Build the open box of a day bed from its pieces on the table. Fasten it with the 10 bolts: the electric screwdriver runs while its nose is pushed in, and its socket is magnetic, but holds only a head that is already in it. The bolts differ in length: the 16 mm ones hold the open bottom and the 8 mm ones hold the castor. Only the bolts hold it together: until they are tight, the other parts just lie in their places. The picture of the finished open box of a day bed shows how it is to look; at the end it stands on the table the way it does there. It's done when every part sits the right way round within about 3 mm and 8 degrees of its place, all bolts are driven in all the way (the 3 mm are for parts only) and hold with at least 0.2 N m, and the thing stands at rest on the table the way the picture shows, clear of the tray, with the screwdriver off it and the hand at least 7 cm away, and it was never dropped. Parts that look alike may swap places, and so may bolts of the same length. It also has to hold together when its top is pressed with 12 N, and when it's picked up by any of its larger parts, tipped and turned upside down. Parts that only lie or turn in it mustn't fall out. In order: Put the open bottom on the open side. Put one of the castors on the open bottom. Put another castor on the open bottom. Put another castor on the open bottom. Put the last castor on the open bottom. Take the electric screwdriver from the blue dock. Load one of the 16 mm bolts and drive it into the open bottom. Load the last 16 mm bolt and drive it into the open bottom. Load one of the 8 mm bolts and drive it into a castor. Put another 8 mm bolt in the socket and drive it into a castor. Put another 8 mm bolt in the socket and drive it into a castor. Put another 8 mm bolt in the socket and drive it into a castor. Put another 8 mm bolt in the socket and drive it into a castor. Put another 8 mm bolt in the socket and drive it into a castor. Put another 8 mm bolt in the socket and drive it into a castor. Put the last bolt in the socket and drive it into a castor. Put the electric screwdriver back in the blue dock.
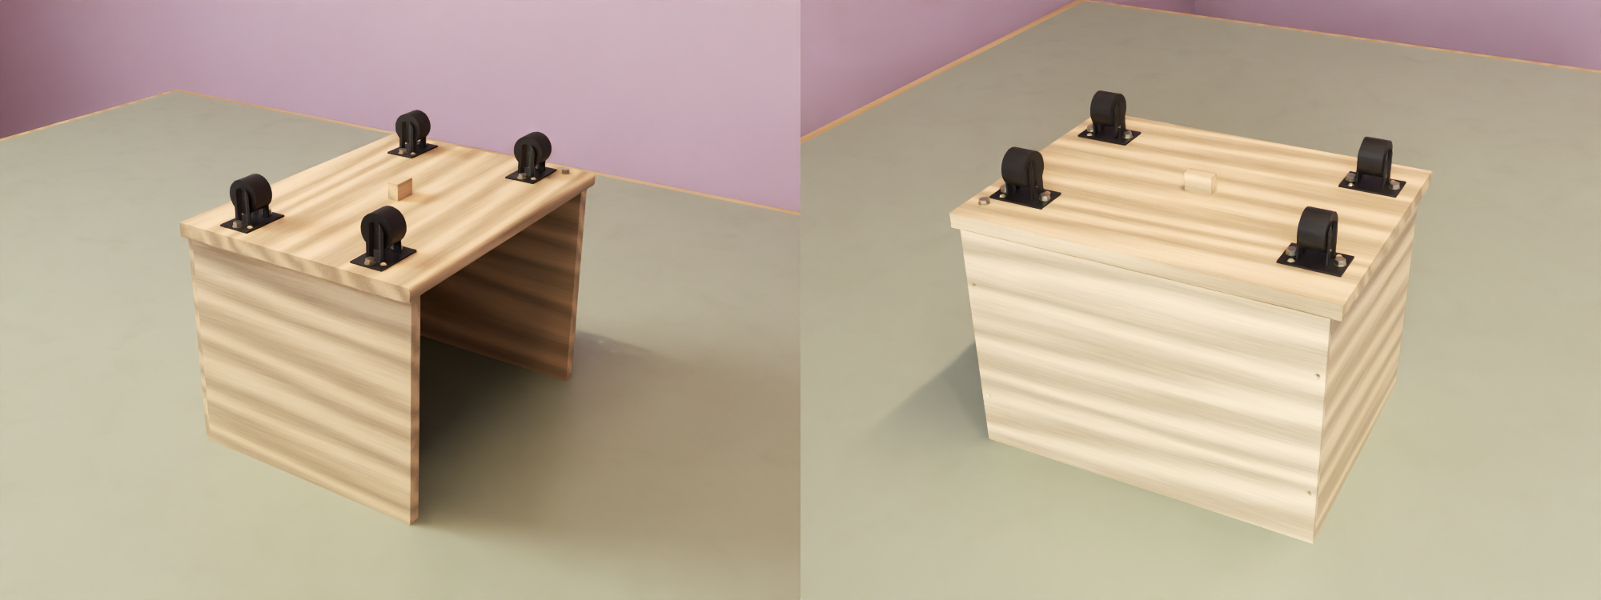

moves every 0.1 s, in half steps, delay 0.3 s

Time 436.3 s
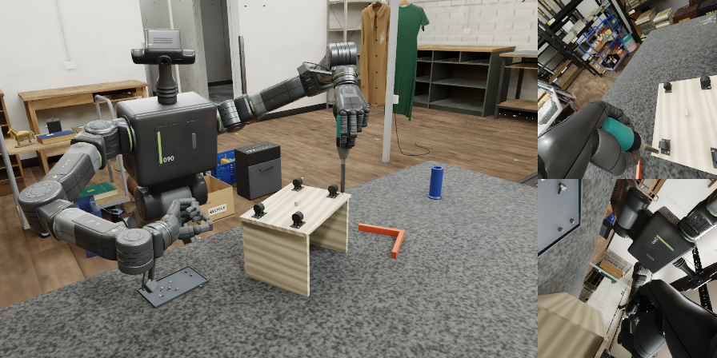C521 R461609471590511542458497591001t518535606i518559608m506543574r490540566l479539560e366596469 L546580504499600498491502600029t515477624i523433625m506433625r490457556l478458551e537548596

hold
hold
hold
hold
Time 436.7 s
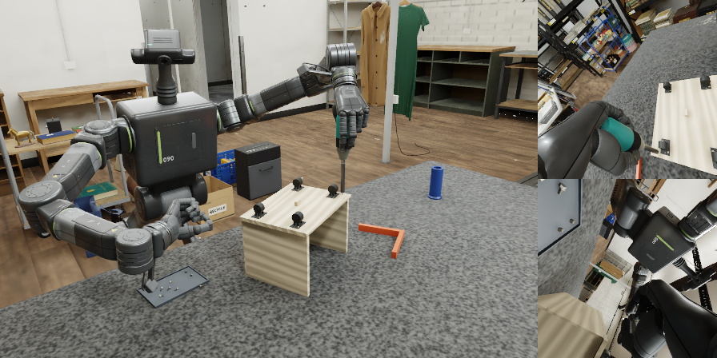C521 R461609471590511542458497591001t518535606i518559608m506543574r490540566l479539560e366596469 L546580504500600498491502600029t515477624i523433625m506434625r490457556l478458551e537548597

Le510532491
L500506502
L500508502
hold
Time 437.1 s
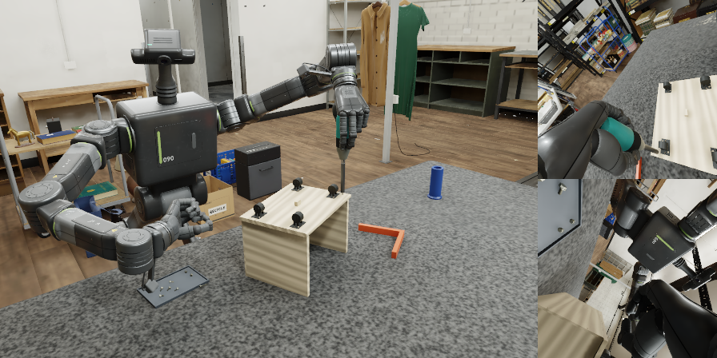C521 R461609471590511542458497591001t518535606i518559608m506543574r490540566l479539560e366596469 L546580504500600498491502600029t515477624i523433625m506434625r490457556l478458551e537548597

L498508502
hold
hold
hold
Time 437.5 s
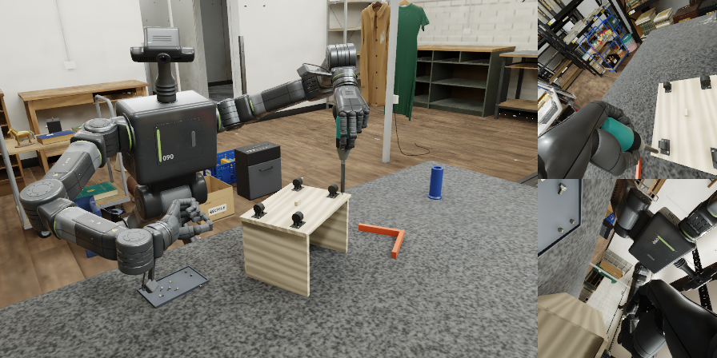C521 R461609471590511542458497591001t518535606i518559608m506543574r490540566l479539560e367596470 L546580504499600498491502600029t515477624i523434625m506434625r490457556l478458551e538552595

hold
L500508502
hold
hold
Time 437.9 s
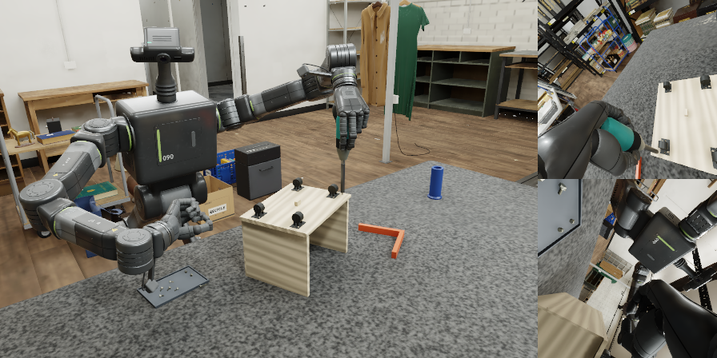C521 R461609471590511542458497591001t518535606i518559608m506543574r490540566l479539560e367595470 L546581504500600498491502600029t515477624i523434625m506434625r490457556l478458551e538552596

hold
hold
L500508502
hold
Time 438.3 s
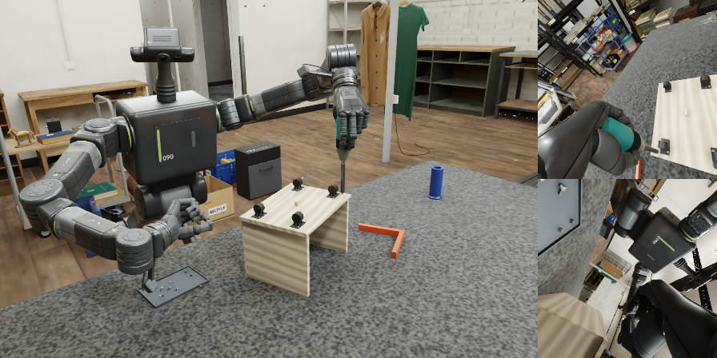C521 R461609471590511542458497591001t518535606i518559608m506543574r490540566l479539560e367595470 L546581504499600498491502600029t515477624i523434625m506434625r490457556l478458551e538552596

hold
L498508502
hold
hold
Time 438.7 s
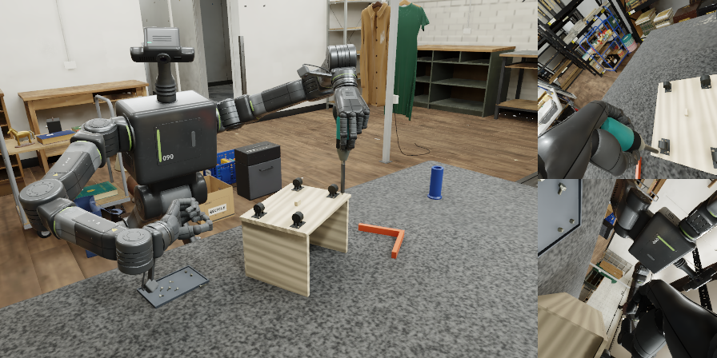C521 R461609471590511542458497591001t518535606i518559608m506543574r490540566l479539560e367595470 L546581504499600498491502600029t515477624i523434625m506434625r490457556l478458551e538552596

L500508502
hold
hold
hold
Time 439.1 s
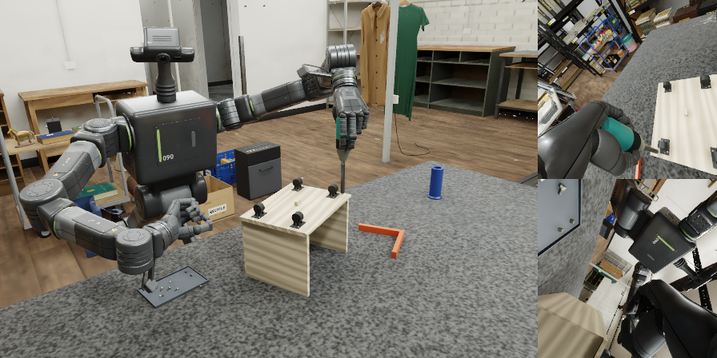C521 R461609471590511542458497591001t518535606i518559608m506543574r490540566l479539560e367595470 L546581504500600498491502600029t515477624i523434625m506434625r490457556l478458551e539552596

L500508502
hold
Lm500511496
hold
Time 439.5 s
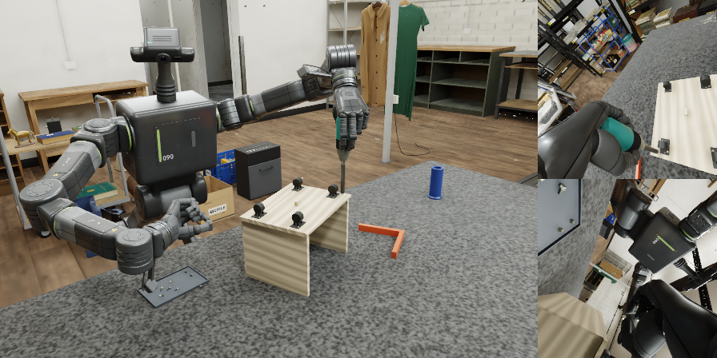C521 R461609471590511542458497591001t518535606i518559608m506543574r490540566l479539560e367595470 L546581504499600498491502600029t515477624i523434625m506434625r490457556l478458551e539552596

L500508502
hold
hold
hold
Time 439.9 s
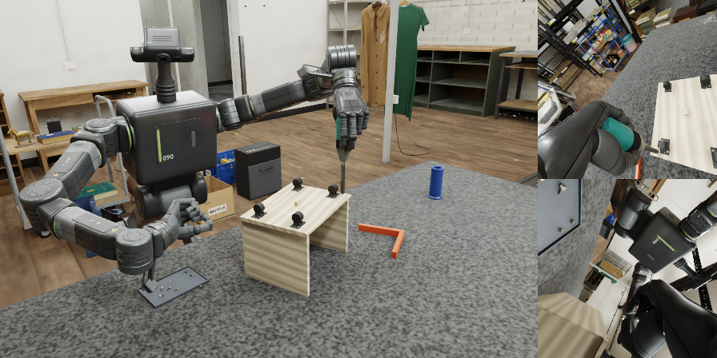C521 R461609471590511542458497591001t518535606i518559608m506543574r490540566l479539560e367595470 L546581504499600498491502600029t515477624i523434625m506433625r490457556l478458551e539552596

L498508502
hold
hold
L500508500
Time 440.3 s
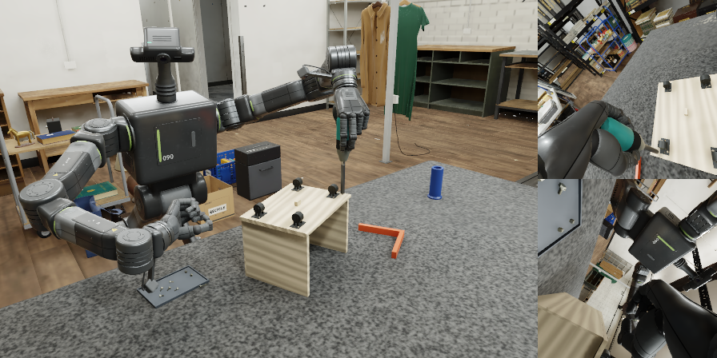C521 R461609471590511542458497591001t518535606i518559608m506543574r490540566l479539560e367595470 L546581504499600498491502600029t515477624i523434625m506433625r490457556l478458551e539552596

hold
hold
L500508502
hold
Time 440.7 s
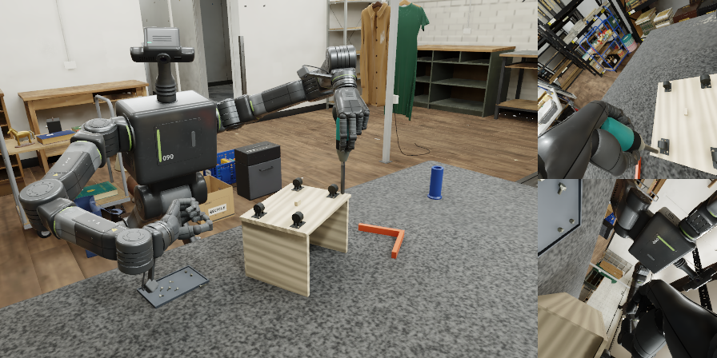C521 R461609471590511542458497591001t518535606i518559608m506543574r490540566l479539560e367595470 L546582504500600498491502600029t515477624i523434625m506434625r490457556l478458551e539552596

hold
hold
L498508502
hold
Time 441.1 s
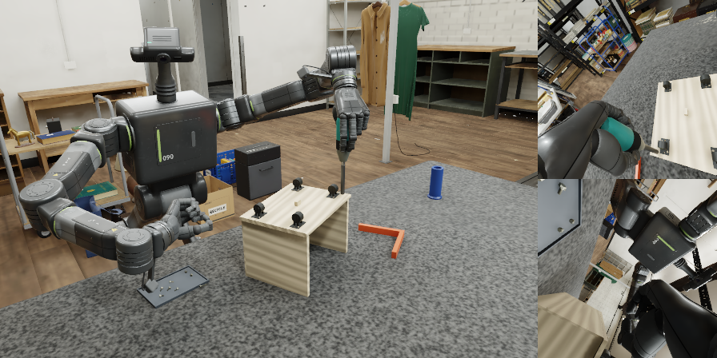C521 R461609471590511542458497591001t518535606i518559608m506543574r490540566l479539560e367595470 L546582504499600498491502600029t515477624i523434625m506434625r490457556l478458551e539552596

L500508502
L500508502
hold
hold
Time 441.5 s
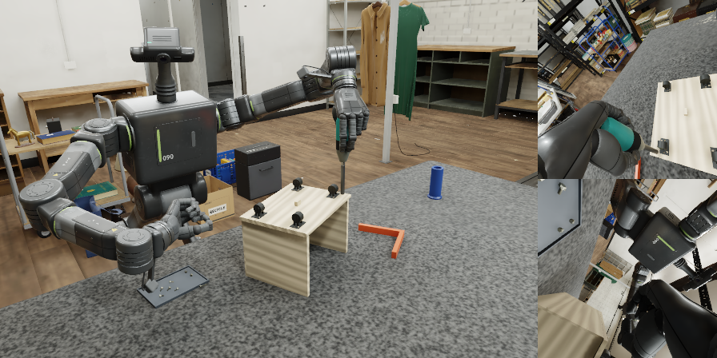C521 R461609471590511542458497591001t518535606i518559608m506543574r490540566l479539560e367595470 L546582504500600498491502600029t515477624i523434625m506433625r490457556l478458551e539552596

hold
L500508502
hold
hold
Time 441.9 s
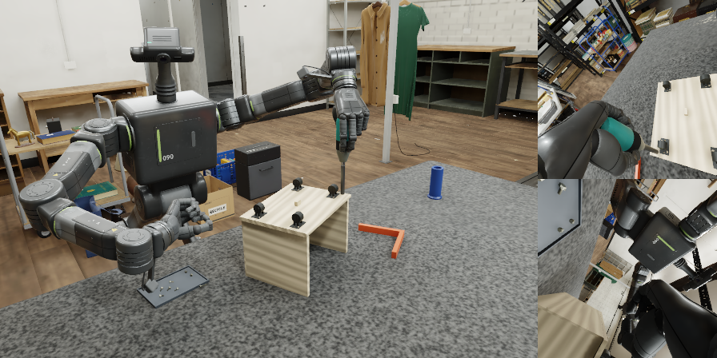C521 R461609471590511542458497591001t518535606i518559608m506543574r490540566l479539560e367595470 L546582504500600498491502600029t515477624i523434625m506433625r490457556l478458551e539553596

hold
L500508502
hold
hold
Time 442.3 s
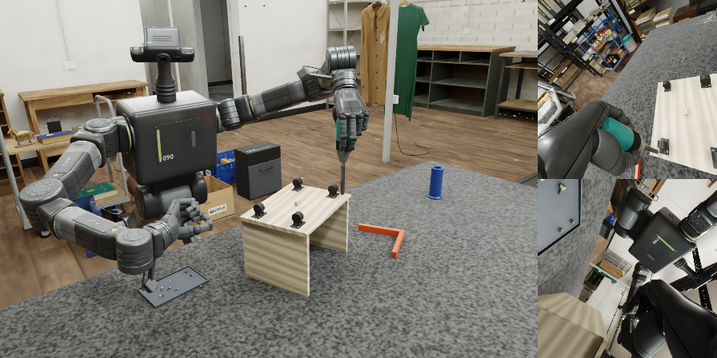C521 R461609471590511542458497591001t518535606i518559608m506543574r490540566l479539560e367595470 L546582504499600498491502600029t515477624i523434625m506433625r490457556l478458551e539553596

Li499514495
L498508500t491473492m500508497
Lt481479493i499513495m500510496r500499500
Lt488480493i499510497
